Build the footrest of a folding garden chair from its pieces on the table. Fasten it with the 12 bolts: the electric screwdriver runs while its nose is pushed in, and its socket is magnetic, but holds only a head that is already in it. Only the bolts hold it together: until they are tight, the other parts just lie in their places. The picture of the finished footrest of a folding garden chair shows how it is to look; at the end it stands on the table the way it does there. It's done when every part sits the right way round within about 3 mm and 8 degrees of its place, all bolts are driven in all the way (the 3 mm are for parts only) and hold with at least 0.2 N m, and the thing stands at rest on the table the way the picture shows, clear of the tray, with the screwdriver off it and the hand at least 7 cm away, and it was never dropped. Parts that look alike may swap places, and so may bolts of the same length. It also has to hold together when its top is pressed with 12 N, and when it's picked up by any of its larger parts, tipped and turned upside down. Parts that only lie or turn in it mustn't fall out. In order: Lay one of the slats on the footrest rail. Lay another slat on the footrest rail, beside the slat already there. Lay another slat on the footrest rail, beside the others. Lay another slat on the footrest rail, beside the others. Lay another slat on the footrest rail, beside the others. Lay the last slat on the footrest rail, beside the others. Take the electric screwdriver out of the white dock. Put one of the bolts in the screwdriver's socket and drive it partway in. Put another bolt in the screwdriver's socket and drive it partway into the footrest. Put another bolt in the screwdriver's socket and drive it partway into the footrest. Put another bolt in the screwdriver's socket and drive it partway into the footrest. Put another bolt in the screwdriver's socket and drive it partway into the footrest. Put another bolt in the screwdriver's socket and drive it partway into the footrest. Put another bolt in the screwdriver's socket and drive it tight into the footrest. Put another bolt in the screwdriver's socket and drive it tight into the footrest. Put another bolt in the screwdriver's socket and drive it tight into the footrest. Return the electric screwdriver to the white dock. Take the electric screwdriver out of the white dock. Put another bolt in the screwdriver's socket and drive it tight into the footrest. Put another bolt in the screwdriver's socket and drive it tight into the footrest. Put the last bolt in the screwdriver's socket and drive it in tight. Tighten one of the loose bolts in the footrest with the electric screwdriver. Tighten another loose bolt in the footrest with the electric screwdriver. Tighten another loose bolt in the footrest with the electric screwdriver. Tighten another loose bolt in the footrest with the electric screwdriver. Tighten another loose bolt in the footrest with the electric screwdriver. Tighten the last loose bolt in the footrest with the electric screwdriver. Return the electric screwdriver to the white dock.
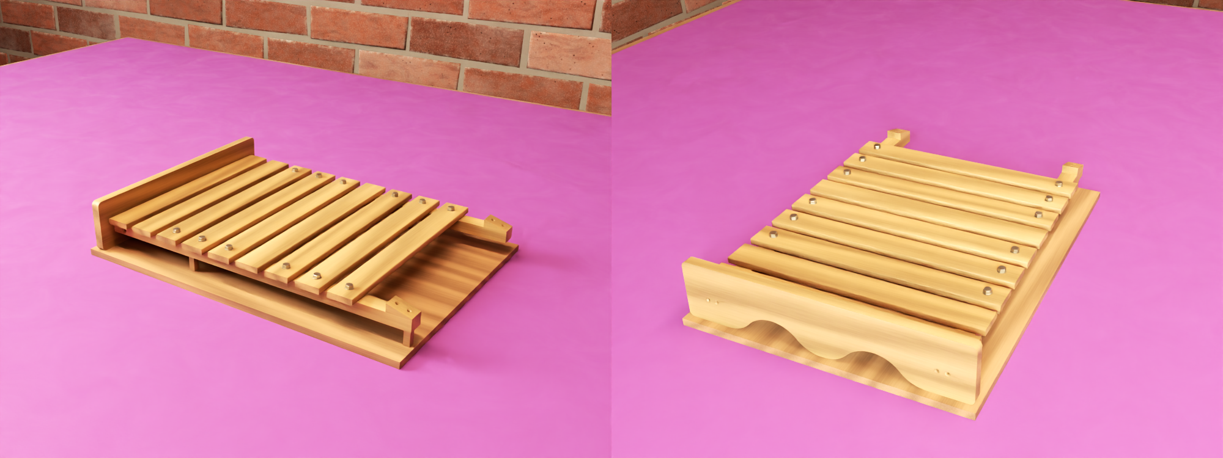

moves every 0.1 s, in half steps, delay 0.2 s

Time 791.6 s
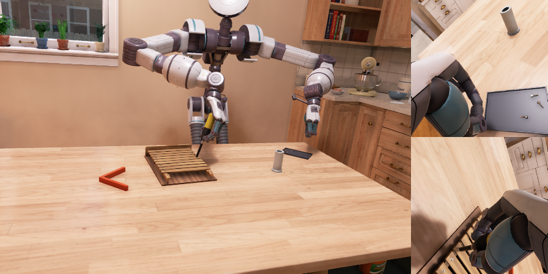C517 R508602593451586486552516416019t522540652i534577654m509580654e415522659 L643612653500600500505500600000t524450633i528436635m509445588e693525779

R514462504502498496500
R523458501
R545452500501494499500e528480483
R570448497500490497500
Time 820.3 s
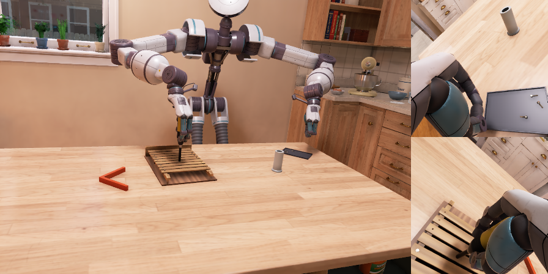C517 R483598572492600504537506407025t522537652i533583654m509582654e396524674 L643612653500600500505500600000t524450633i528436635m509445588e693525779

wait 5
Rt502521494i499490498
Rt501514496i499493499m500493498
Rt501510498i500495499m500495499
Rt500507498i500496499m500496499
Rt500505499i500497499m500497499
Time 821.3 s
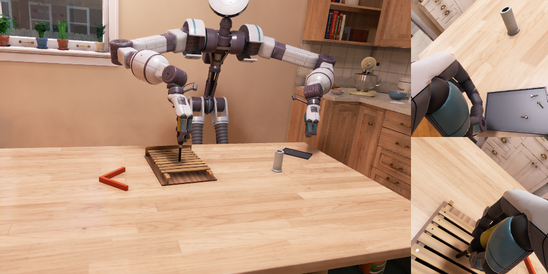C517 R483598572492600504537506407025t522537653i533583654m509583654e396524674 L643612653500600500505500600000t524450633i528436635m509445588e693525779

R500502500501500499500t500504499i499498499m500498499
R500504500506500498500t500504499
R499506499506500498500t500503500i499499500m500499500
R499510499507500499500
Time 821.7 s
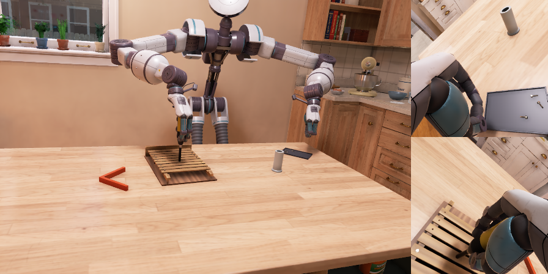C517 R483598572493600505537507408027t522536653i533583654m509583654e396524674 L643612653500600500505500600000t524450633i528436635m509445588e693525778

R500512500t500503499
R500512500504500499500m500498500
R500510500i500498500
R501510501
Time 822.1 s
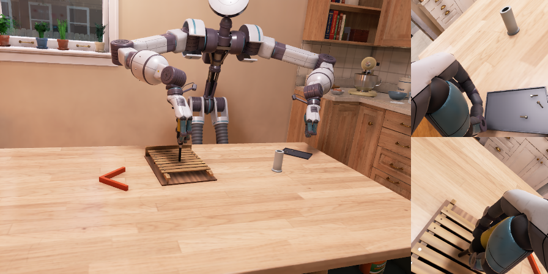C517 R483600572494599508538510408027t521536653i533583654m509583654e397525673 L643612653500600500505500600000t524450633i528436635m509445588e693525778

R501510501
Ri500499500
Rt500503500
hold
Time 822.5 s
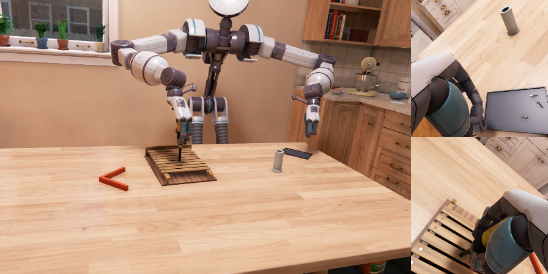C517 R483601572494599509537510408026t521536653i533583655m509582654e397525673 L643612653500600500505500600000t524450633i528436635m509445588e693525778

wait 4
Rt501509498i500495499m500495498
Rt502518495i499491498m500491497
Rt503524492i499488496m499488495
hold
Rt502523493m499488496
hold
hold
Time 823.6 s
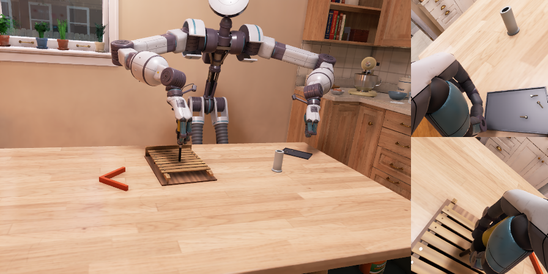C517 R483601572494599509538510408022t522539652i534581654m508581654e397525673 L643612653500600500505500600000t524450633i528436635m509445588e693525779

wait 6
R500502500
R501492501
R501482504
R502466509i498489497
R503456516
R506458519
R505468514
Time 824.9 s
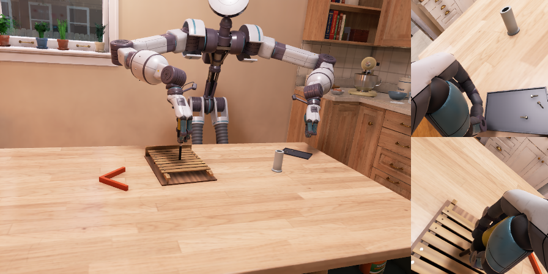C517 R483597573494599509537511408022t522539653i534581654m508581654e396523674 L643612653500600500505500600000t524450633i528436635m509445588e693525779

R502482506
hold
hold
hold
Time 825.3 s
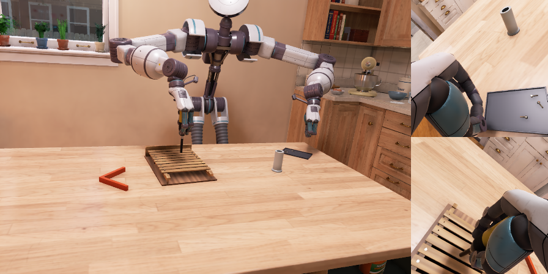C517 R484592576494599509537510408022t522539653i533581654m508581654e395522675 L643612653500600500505500600000t524450633i528436635m509445588e693525779

hold
hold
hold
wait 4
Rm500488495
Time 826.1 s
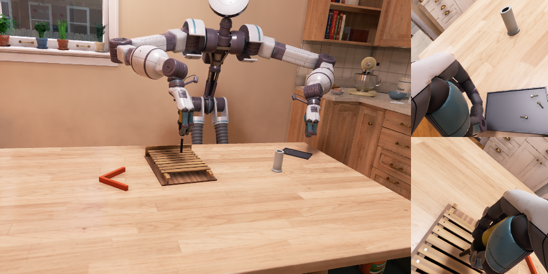C517 R484592575494599509537511408022t522539653i533581654m509581654e395522675 L643612653500600500505500600000t524450633i528436635m509445588e693525779

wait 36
Rt501523492
hold
hold
hold
hold
hold
hold
hold
hold
hold
hold
hold
hold
hold
hold
hold
hold
hold
hold
hold
hold
hold
hold
hold
hold
hold
hold
hold
hold
hold
hold
hold
hold
hold
hold
hold
L499494501501498501500
L497484503503494503500
L497480503507486505500
L496486501511476509500
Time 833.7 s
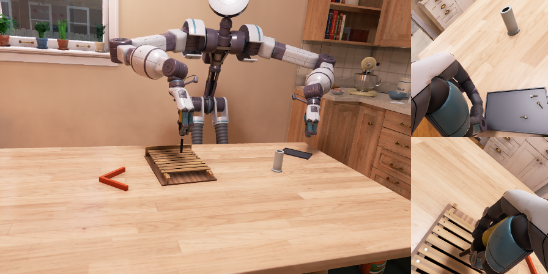C517 R484592575494599509537511408022t522539652i533581654m509581654e395522675 L642611653499600501504499600000t524450633i528436635m509445588e693525779

L496492501515468511500
L497496500516466512500
L497496500515464511500
L496498501514464509500
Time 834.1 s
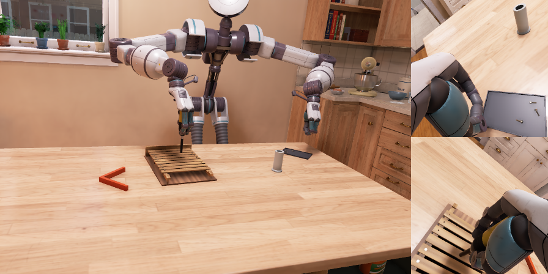C517 R484592575494599509537511408022t522539652i533581654m509581654e395522675 L641609654491599509484490598000t524450633i528436635m509445588e692525776

L493500504514464509500
L493500507514464506500e496502477
L493502507512462505500
L491502505511462503500
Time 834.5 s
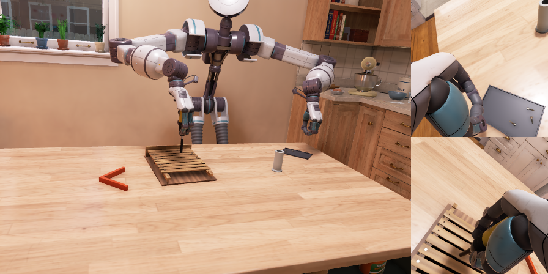C517 R484592575494599509537511408022t522539652i533581654m509581654e395522675 L640608655481597515461479590000t524450633i528436635m509445588e692527772

L491506505511462503500
L491506505510462502500
L490508506510462502500
L488508508508462500500e493508474
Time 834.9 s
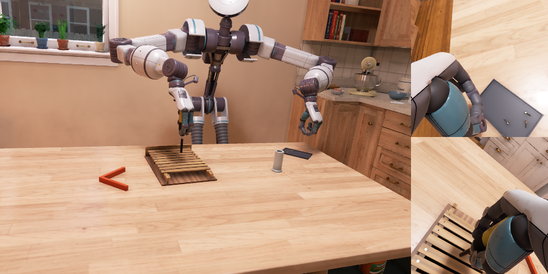C517 R484592575494599509537511408022t522539652i533581654m509581654e395522675 L638609656474595516439471574000t524450633i528436635m509445588e690529768

L491508508509462498500
L488508508507462496500
L487508506507462496500
L488510508506462495500
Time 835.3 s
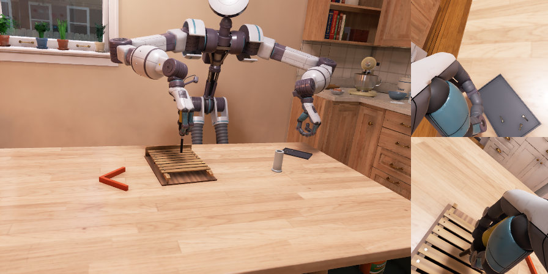C517 R484592575494599509537511408022t522539652i533581654m509581654e395522675 L636611657470595513422468553000t524450633i528436635m509445588e689531763

L488512508505462493500
L487514509503462492500e488514471
L487514509503462492500
L487514509502462490500
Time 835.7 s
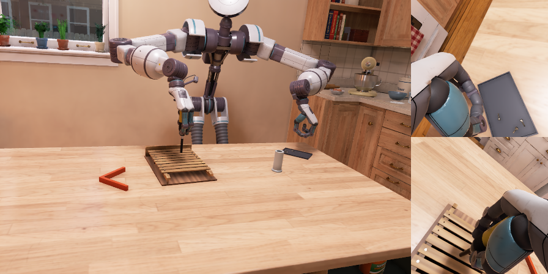C517 R484592575494599509537511408022t522539652i533581654m509581654e395522675 L633613659471595508409470529000t524450633i528436635m509445588e686534758

L487516509501462489500
L485516508499462487500
L488516508499462487500
L488516508498464486500e481522466
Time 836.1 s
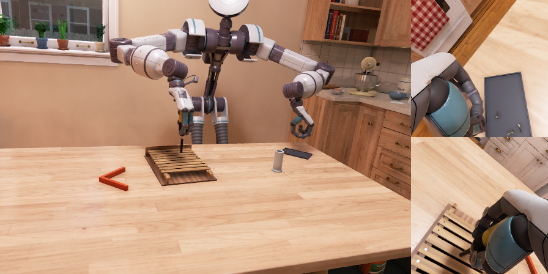C517 R484592575494599509537511408022t522539652i533581654m509581654e395522675 L631616660477597501403477504000t524450633i528436635m509445588e683539753

L488516508497464484500
L485518508495464483500
L487518506495466483500
L487518506494466481500
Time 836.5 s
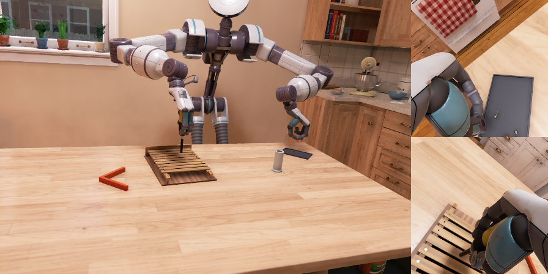C517 R484592575494599509537511408022t522539652i533581654m509581654e395522675 L629620662487599493403486479000t524450633i528436635m509445588e679544747

L488520505493466480500
L487522503493466480500e471518461
L490526504494474484500e478504463
L494524502496484490500
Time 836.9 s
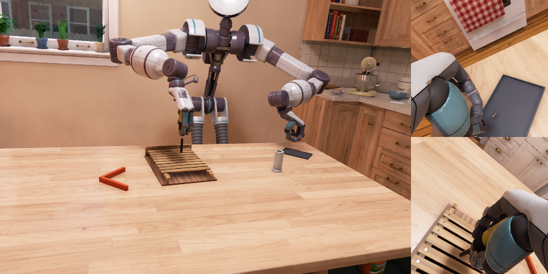C517 R484592576494599509537511408022t522539652i533581654m509581654e395522675 L627624663503599487410497457000t524450633i528436635m509445588e673550741

Rm500487495 L497524505500494494500
hold
L500502500
hold
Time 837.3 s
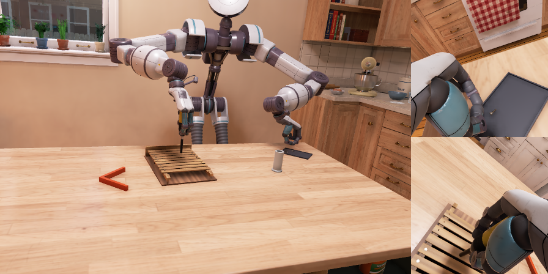C517 R484592575494599509537511408022t522539652i533581654m509581654e395522675 L627628663509599486413500450000t524450633i528436635m509445588e671551738

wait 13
Rt502523493
hold
hold
hold
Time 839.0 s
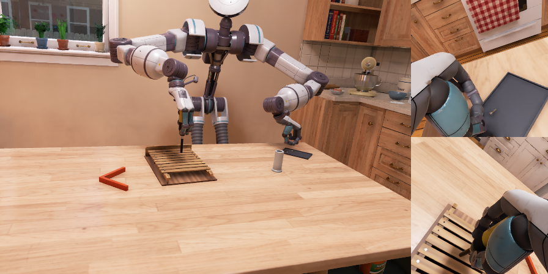C517 R484592575494599509537511408022t522539653i533581654m509581654e395522675 L627628663509599486413500451000t524450633i528436635m509445588e671551738

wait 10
Ri498490497
L500502500
L503506495500496500500t500502500i500498500m500500502
L506512489500494500500t500505500i499494500m500500503
L507514483499492501500t500506500i499492500
L508516482499492501500t500505500i499493500m500500503
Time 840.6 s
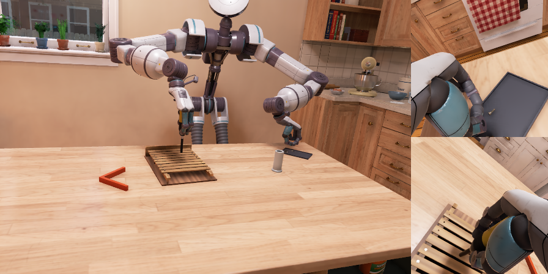C517 R484592576494599509537511408022t522539653i533581654m509581654e395522675 L627629662509599486414500449000t524452633i528434635m509445589e670552737

L507514483500492500500
L506512486499494499500m500500502
hold
L501502499500498500500
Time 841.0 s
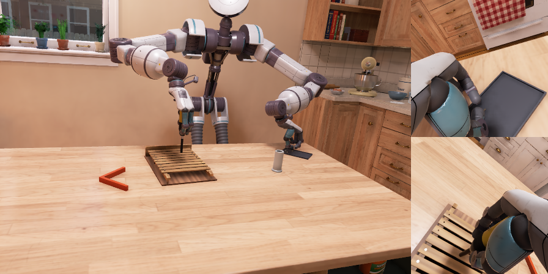C517 R484592575494599509537511408022t522539653i533581654m509581654e395522675 L629632658509599486417500444000t524457633i527427635m509445592e668554735

hold
L500500500500500500500
hold
hold
hold
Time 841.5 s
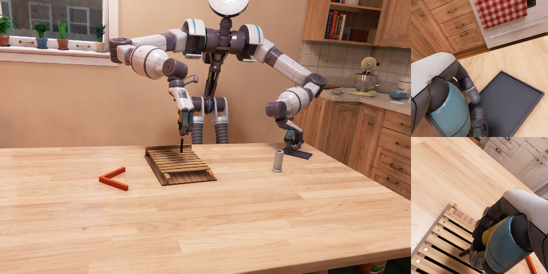C517 R484592575494599509537511408022t522539653i533581654m509581654e395522675 L629632658510599486417500444001t524457633i527427635m509445593e667554735

L501502501
L501504501e501494499
L501508501
L500508500
L499512501
L500510500
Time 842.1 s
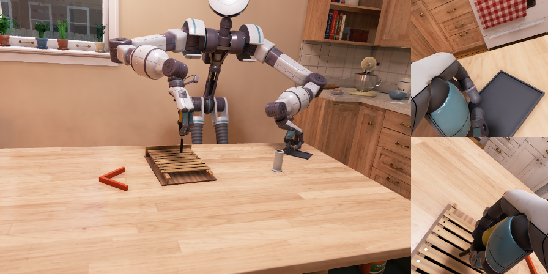C517 R484592575494599509537510408022t522539653i533581654m509581654e395522675 L629633658510599486417500444001t524457633i527427635m509445593e667554735

L500508500
L500506500
L500504500
hold
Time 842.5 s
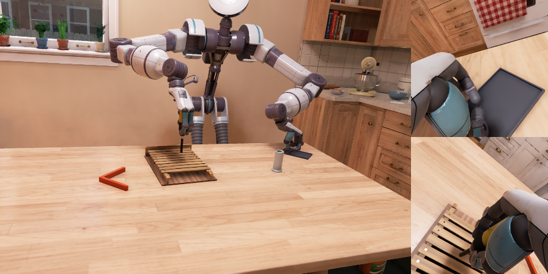C517 R484592575494599509537511408022t522539653i533581654m509581654e395522675 L629635658510599486417500444000t524457633i527427635m509445593e667555735

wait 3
Li500500501
hold
Lt500498500i500502500
Lt500495500i500505500
hold
L500504500t500496500i500505500
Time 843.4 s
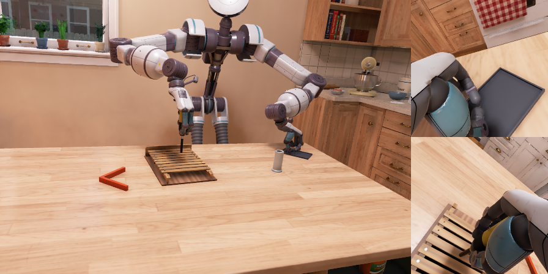C517 R484592576494599509537511408022t522539653i533581654m509581654e395522675 L629635658510599486417500444000t524455633i527428635m509445593e667555735

Lt500497500i500505500
Lt500497500
R500498500 Lt500500499i500501499
Lt501498499i501503498m500500498
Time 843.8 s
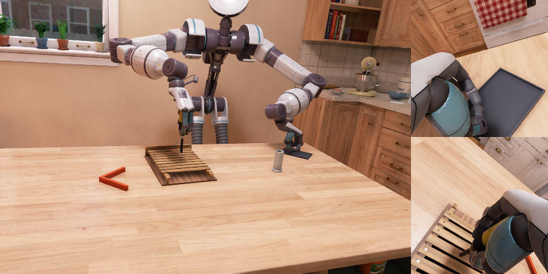C517 R484592576494599509537510408022t522539653i533581654m509581654e395522675 L629635658510599486417501444000t524451633i527433636m509445593e667555735

Lt501496498i501505497m500501496
Li501505498
Lm500500496
Lm500500496
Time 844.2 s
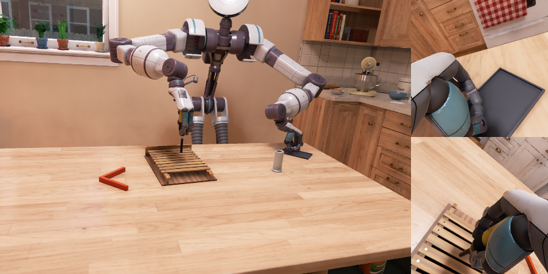C517 R484592576494599509537511408022t522539653i533581654m509581654e395522675 L629635658510599486417500444000t524450633i528434635m509446589e667555735

L500502500m500500496
Rt501523492 L500496500m500500496
L500488500m500500496
L500482500m500500496
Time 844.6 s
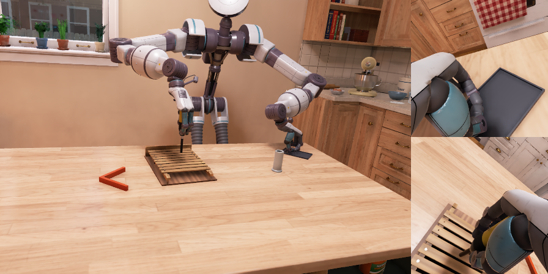C517 R484592576494599509537511408022t522539653i533581654m509581654e395522675 L629635658510599486417500444000t524450633i528434635m509446585e667555735

Rm499487494 L501482501m500500496
Lm500499497
hold
Ri499490498 L500500500m500499499
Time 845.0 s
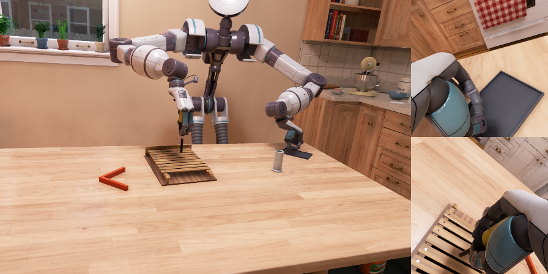C517 R484592576494599509537510408022t522539653i533581654m509581654e395522675 L629632658510599486417500444000t524450633i528434635m509446580e668554735

Lm500499499
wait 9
L499490499
L499478496500502500500
Ri498490497 L498466491501512499500
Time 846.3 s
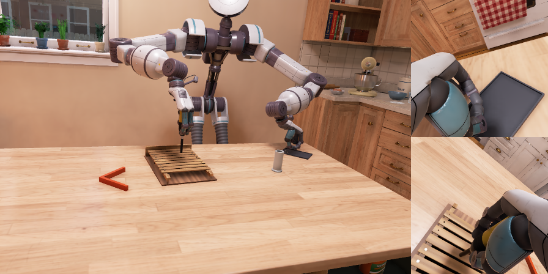C517 R484592576494599509537511408022t522539653i534581655m509581654e395522675 L629632658510599486417500444000t524450633i528434635m509444578e668554735

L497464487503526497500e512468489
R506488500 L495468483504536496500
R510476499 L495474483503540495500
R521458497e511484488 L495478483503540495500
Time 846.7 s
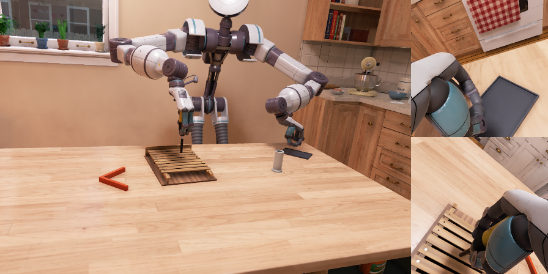C517 R484592576494599509537511408022t522539653i533581654m509581654e395522675 L628626656509599486411502454000t524450633i528434635m509444578e670548734

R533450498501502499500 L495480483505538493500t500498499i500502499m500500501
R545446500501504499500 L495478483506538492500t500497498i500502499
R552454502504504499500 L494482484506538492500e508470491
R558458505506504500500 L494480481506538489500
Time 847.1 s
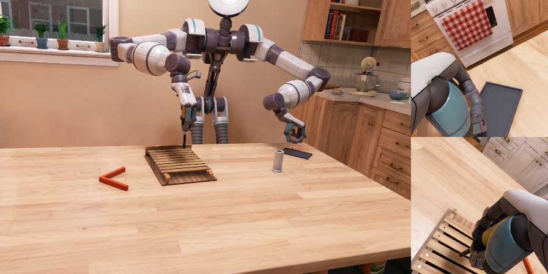C517 R489583575495599509537510408022t522539653i533581654m509581654e398520672 L627621652510599487402507480000t524449633i528435634m509444579e671543732

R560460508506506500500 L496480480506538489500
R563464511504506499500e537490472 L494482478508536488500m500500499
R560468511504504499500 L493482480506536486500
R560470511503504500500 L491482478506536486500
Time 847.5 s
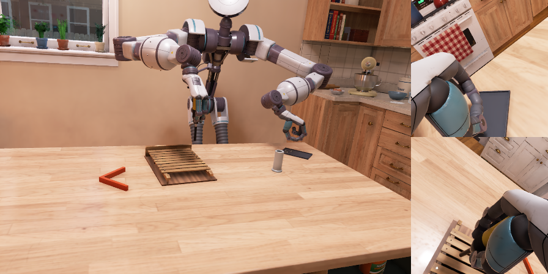C517 R500576576496599513533514407022t522539653i533581654m509581654e405519666 L626617649514598489401515507000t524449633i528436634m509444579e672537730

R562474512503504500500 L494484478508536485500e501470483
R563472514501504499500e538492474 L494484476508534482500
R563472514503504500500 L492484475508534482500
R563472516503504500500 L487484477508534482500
